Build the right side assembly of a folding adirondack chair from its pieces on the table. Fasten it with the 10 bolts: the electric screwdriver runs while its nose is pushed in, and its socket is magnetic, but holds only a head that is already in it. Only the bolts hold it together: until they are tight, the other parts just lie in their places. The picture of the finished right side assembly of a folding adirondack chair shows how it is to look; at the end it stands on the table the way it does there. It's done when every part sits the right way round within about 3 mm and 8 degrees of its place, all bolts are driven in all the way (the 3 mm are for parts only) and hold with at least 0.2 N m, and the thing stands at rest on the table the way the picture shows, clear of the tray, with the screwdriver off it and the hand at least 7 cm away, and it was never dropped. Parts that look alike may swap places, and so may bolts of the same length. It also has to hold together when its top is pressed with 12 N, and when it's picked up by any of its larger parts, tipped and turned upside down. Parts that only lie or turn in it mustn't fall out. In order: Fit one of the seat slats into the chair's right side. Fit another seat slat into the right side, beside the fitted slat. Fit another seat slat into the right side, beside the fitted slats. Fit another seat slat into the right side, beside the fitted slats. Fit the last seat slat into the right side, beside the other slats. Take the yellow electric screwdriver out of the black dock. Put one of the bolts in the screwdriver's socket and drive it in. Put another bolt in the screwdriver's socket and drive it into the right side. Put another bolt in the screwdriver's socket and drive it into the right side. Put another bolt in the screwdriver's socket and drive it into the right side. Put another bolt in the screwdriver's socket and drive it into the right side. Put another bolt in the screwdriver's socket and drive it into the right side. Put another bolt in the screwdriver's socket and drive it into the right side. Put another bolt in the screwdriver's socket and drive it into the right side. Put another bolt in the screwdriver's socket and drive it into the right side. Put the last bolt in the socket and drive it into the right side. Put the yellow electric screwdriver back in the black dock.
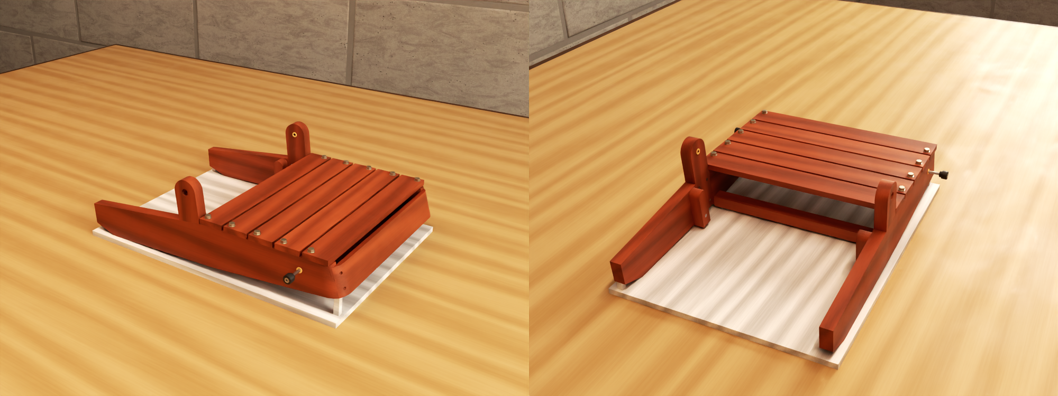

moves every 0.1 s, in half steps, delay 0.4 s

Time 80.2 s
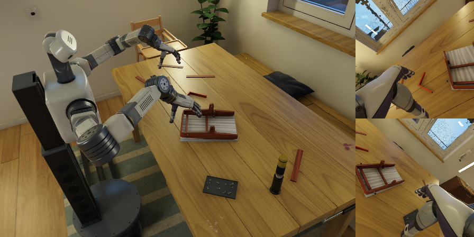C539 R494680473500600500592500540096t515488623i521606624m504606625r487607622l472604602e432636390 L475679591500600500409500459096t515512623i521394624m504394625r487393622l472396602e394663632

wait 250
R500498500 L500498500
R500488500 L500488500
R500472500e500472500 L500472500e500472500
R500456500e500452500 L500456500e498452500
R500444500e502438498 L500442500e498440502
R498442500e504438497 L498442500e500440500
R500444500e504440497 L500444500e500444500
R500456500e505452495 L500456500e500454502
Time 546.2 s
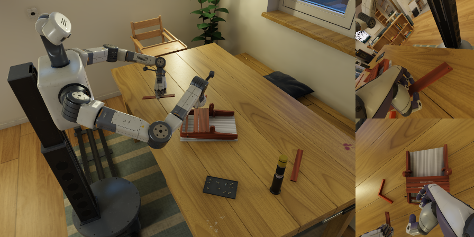C539 R506709550452545575556581487025t516519606i516575607m507544574r490541566l478539559e467685450 L453748609503600498506502600012t517472606i518434607m506455563r490457556l478458551e381678638

R529484491488484464500 L543482444495460495500
R529486491488484466500 L539484445495460497500e506492499
R529484491490484465500 L539484443495460497500
R529484489490484463500 L541484442495460497500
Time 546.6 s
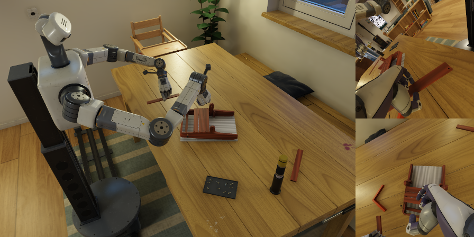C539 R512707548458562566576564489025t516519606i516575607m507544574r490541566l478539559e469681450 L462745599505600496480505598012t517472606i518434607m506455563r490457556l478458551e381678638

R528484487490484463500 L541486440495460497500
R528484487490484463500 L543484442495462497500
R528488487490484465500e501484484 L543484444495460497500
R527486489490484465500 L543484444497460496500
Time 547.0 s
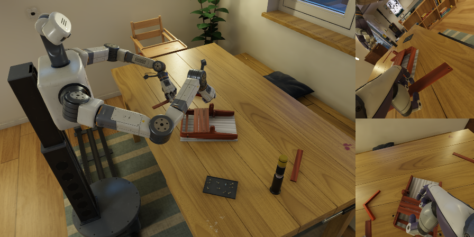C539 R519704545468576557590542495025t516519606i516575607m507544574r490541566l478539559e470677449 L470742587508599495454509588012t517472606i518434607m506455563r490457556l478458551e382677638

R525488490491484469500 L541484444497460496500t500493496
R521490490493486471500 L541484440495460497500
R515494493494490479500 L541486442495460497500
R511496494496494487500 L541486440495460497500t500493497
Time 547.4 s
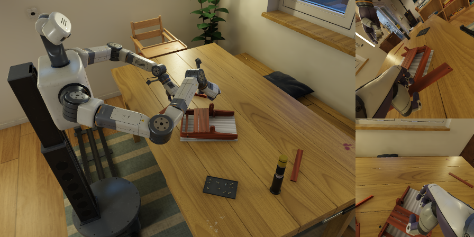C539 R525702543482586548598519503025t516519606i516575607m507544574r490541566l478539559e470674447 L479739576512599495432512572012t517472606i518434607m506455563r490457556l478458551e388675636

L543486442495460497500
R504498499500500498500 L543482444495460497500e540534451
R500500500 L542484446495460497500
L540488449497460496500
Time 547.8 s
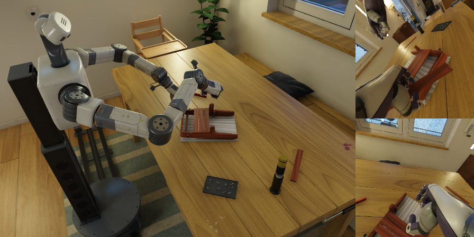C539 R529700541494590542599501511025t516519606i516575607m507544574r490541566l478539559e470673444 L487736564515599496416515551012t516472606i517434607m506455563r490457556l478458551e395675631

L535498454497466496500
L528508461497474496500
L516520475498482498500
L508526486500490500500
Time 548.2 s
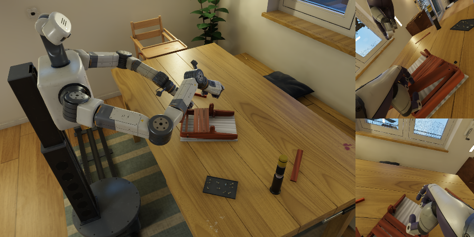C539 R530700540495591542599500512025t516519606i516575607m507544574r490541566l478539559e470673444 L496733553518598497405518526012t516472606i517434607m506455563r490457556l478458551e403682621

L503526493500496500500e504508487
L502520498
L500510500
hold
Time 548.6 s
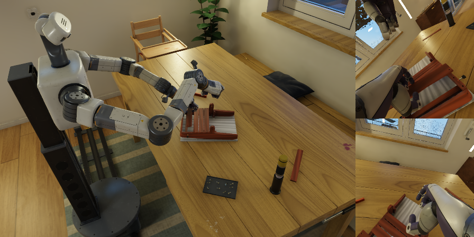C539 R530700540495591542599500512025t516519606i516575607m507544574r490541566l478539559e470673444 L501735546520598498402520509012t516472606i517434607m506455563r490457556l478458551e409688611

hold
hold
hold
hold
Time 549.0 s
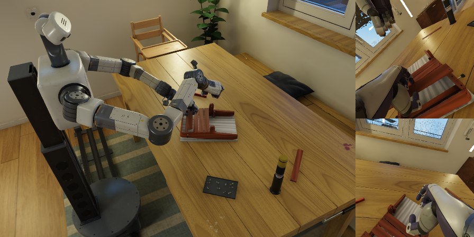C539 R530700540495591542599500512025t516519606i516575607m507544574r490541566l478539559e470673444 L501738546520598498402520509012t516472606i517434607m506455563r490457556l478458551e409689609

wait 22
Lt500493497
hold
hold
hold
hold
hold
hold
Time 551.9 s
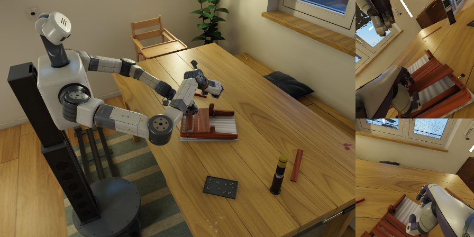C539 R530700540495591542599500512025t516519606i516575607m507544574r490541566l478539559e470673444 L501738546520598498402520509012t516472606i517434607m506455563r490457556l478458551e409689609

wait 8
L500502500
L500504500498500498500
L498508502496500499500
L499514504491500497500
L497520505489502498500
L498522502489502498500
L498520502489502498500
L500520502
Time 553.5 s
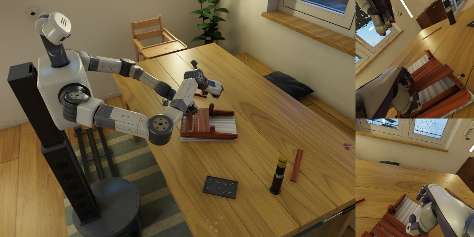C539 R530700540495591542599500512025t516519606i516575607m507544574r490541566l478539559e470673444 L501739546520598497403521509012t516472606i517434607m506455563r490457556l478458551e409690609

L500516502496500499500
L500510500
L500506500
L502504502
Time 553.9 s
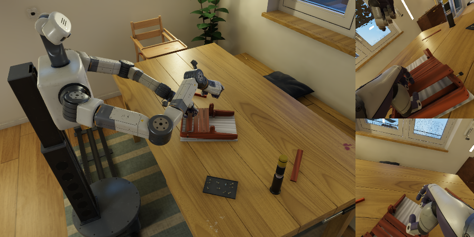C539 R530700540495591542599500512025t516519606i516575607m507544574r490541566l478539559e470673444 L500743546522597490403523508012t516472606i517434607m506455563r490457556l478458551e406693610

hold
L500502500
hold
hold
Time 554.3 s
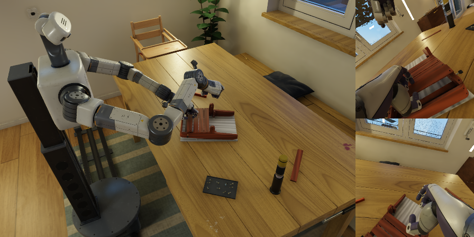C539 R530700540495591542599500512025t516519606i516575607m507544574r490541566l478539559e470673444 L500745547522597488403523508012t516472606i517434607m506455563r490457556l478458551e405694610

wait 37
Lt501493497
hold
hold
hold
hold
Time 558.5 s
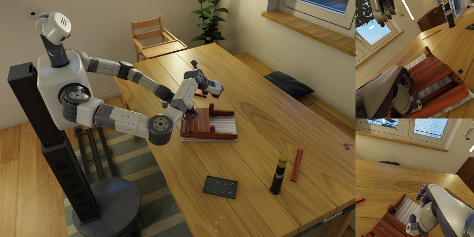C539 R530700540495591542599500512025t516519606i516575607m507544574r490541566l478539559e470673444 L501746547522597488403523508012t516472606i517434607m506455563r490457556l478458551e405695610

L500502500498500502500
L502502500495500505500
L502504500
hold
L498504500
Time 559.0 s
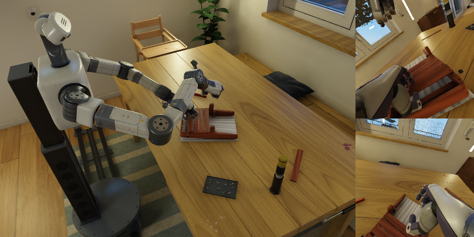C539 R530700540495591542599500512025t516519606i516575607m507544574r490541566l478539559e470673444 L501746547522597488403523508012t516472606i517434607m506455563r490457556l478458551e405695610

hold
L500502500
Lt500494497
Lt500497499i500503499
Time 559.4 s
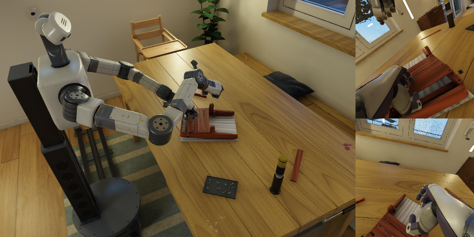C539 R530700540495591542599500512025t516519606i516575607m507544574r490541566l478539559e470673444 L501746546520597486403521507012t516472606i517434607m506455563r490457556l478458551e405694610

Lt500501500i500499500
Lt500503500i500497500
Lt499505501i499496500
Lt500504500
L498502500m500500501r500500501
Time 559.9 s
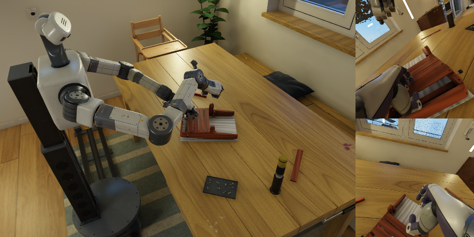C539 R530700540495591542599500512025t516519606i516575607m507544574r490541566l478539559e470673444 L501747546520597486403521507012t516472606i517434607m506455563r490457556l478458551e405695610

Lt500503500
hold
L500504500t499504501
L502504500
L504502501
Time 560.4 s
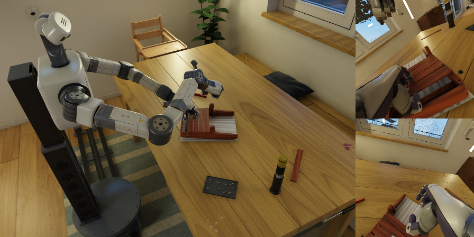C539 R530700540495591542599500512025t516519606i516575607m507544574r490541566l478539559e470673444 L501746546520597486403521508017t516475606i517430607m506455563r490457556l479458551e405694610

L504502501
hold
hold
hold
hold
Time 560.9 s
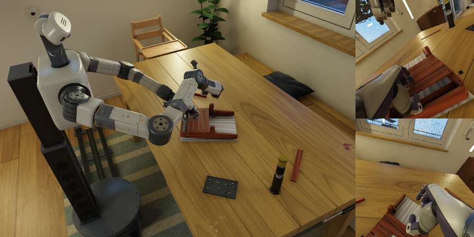C539 R530700540495591542599500512025t516519606i516575607m507544574r490541566l478539559e470673444 L501746546520597486403521508019t515477606i517430607m506455564r490457556l479458551e405694610

hold
hold
hold
Lt500500499
hold
Lt500499499
hold
hold
hold
Lt499500501
hold
hold
hold
hold
hold
Lt500499500
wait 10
Lt500501500
hold
hold
hold
hold
hold
hold
hold
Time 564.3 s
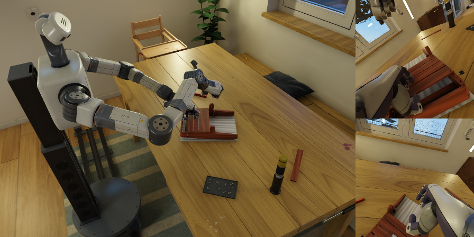C539 R530700540495591542599500512025t516519606i516575607m507544574r490541566l478539559e470673444 L502746546520597486403521508019t516477606i517430607m506455564r490457556l479458551e405694609

hold
hold
Lt501501500
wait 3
L504500499
L506500499
L506500499
L504500499
Lt499500500
L502500500t500499500m500501503r500501503l500501503
L502500500m500501505r500501505l500502505
Lm500500506r500501505l500502505
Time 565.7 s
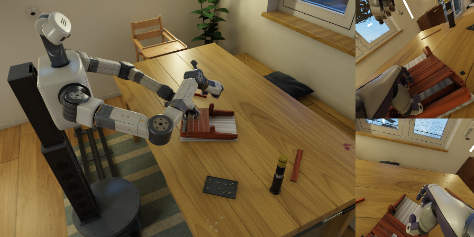C539 R530700540495591542599500512025t516519606i516575607m507544574r490541566l478539559e470673444 L502746546520597486403521508020t516478606i517430607m506455564r490457556l479458551e406694609

Lm500500504r500501504
Lr500501502
L500498500
L498496500t501501500i500498500m500501501r500500501l500500501
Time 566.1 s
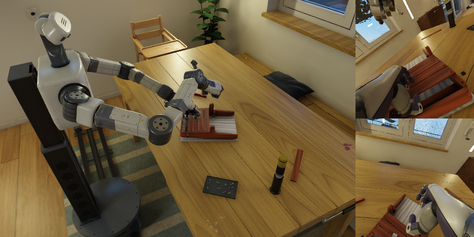C539 R530700540495591542599500512025t516519606i516575607m507544574r490541566l478539559e470673444 L503746546520597486403521507019t516477606i517430607m506456567r490458559l479460554e406694609

L498494498t501502500m500500503r500500502l500500502
L496490499m500500503l500500502
L498484498t500501500r500500502l500500502
L498482500m500500501
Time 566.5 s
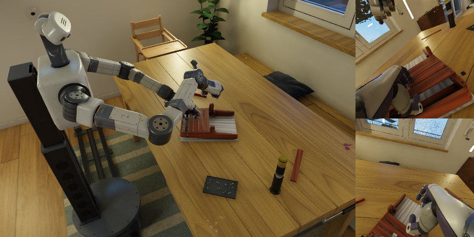C539 R530700540495591542599500512025t516519606i516575607m507544574r490541566l478539559e470673444 L503746546520597486403521507019t516477606i517430607m506456570r490459563l479461556e406694609

L498486500
L498490502
hold
hold
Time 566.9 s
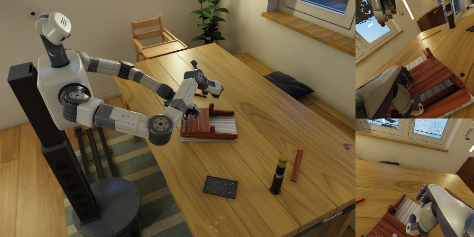C539 R530700540495591542599500512025t516519606i516575607m507544574r490541566l478539559e470673444 L502744546520597486403521507022t517479606i517428607m506456573r490459565l479461559e406694610

hold
hold
hold
hold
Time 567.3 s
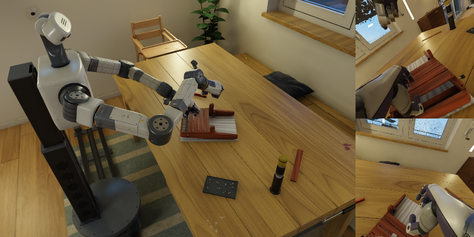C539 R530700540495591542599500512025t516519606i516575607m507544574r490541566l478539559e470673444 L502742546520597486403521507022t517479606i517428607m506456574r490459566l479461559e406693610

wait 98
L500498500
L500492498
L498484500e503488508
L493472507
L485462517500498502500
L472452527501496504500
L459448544503496506500
L445452558503496506500e462468561
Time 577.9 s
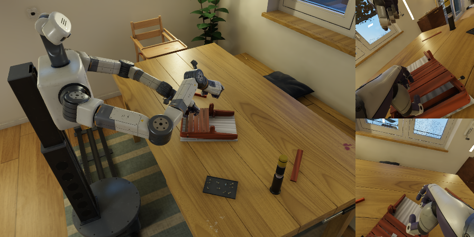C539 R530700540495591542599500512025t516519606i516575607m507544574r490541566l478539559e470673444 L502741546520597486403521507022t517479606i517428607m506456574r490459566l479461559e406692611

L434458568503494508500
L429458571503494508500
L429456569503494508500
L429454571506494509500e439458559
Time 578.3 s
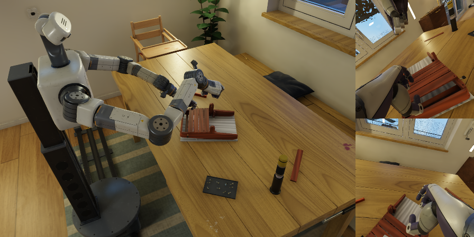C539 R530700540495591542599500512025t516519606i516575607m507544574r490541566l478539559e470673444 L497732552519597487402519505022t517479606i517428607m506456574r490459566l479461559e403687617

L431454571506492509500
L431454571506492509500
L431456571503494508500
L431456573503494508500
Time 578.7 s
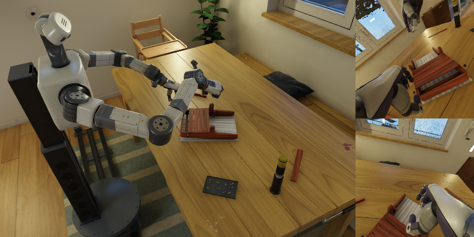C539 R530700540495591542599500512025t516519606i516575607m507544574r490541566l478539559e470673444 L483723565515598490401515502022t517479606i517428607m506456574r490459566l479461559e392682630

L429458573504494510500e423452539
L429458573504494510500
L429456573506494509500
L431456571505494507500
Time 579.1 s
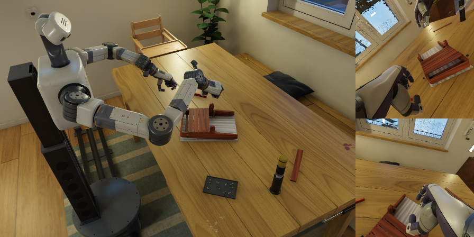C539 R530700540495591542599500512025t516519606i516575607m507544574r490541566l478539559e470673444 L469714579511599494401510497022t517479606i517428607m506456574r490459566l479461559e379674640

L436456566503494508500
L443462558503494508500
L453470546503496506500
L467478534503496504500
